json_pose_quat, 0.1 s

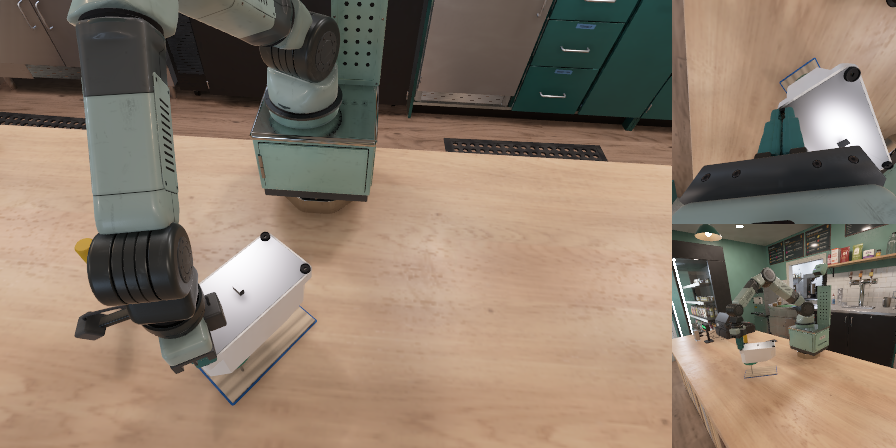R 537 -98 216, 0 -1 -100, -87 -49 0, 6. Camera 726 97 756, -62 -5 -78, -8 100 1
{"arm": {"position": [0.537, -0.098, 0.216], "rotation": [0.003, 0.863, -0.505, 0.002], "gripper": 0.006}}

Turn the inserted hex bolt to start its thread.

{"arm": {"position": [0.537, -0.098, 0.214], "rotation": [0.003, 0.948, -0.319, 0.002], "gripper": 0.005}}
